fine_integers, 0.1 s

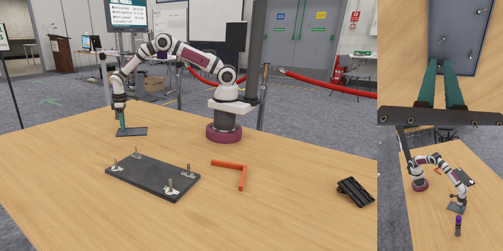R 255 -431 779, 0 0 -100, 72 69 0, 12. Camera 907 504 1232, -73 -57 -38, -62 79 0
25531,-43072,77890,12382,28873,-22,1217

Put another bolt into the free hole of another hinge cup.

25514,-43052,77738,12738,28494,-144,1217
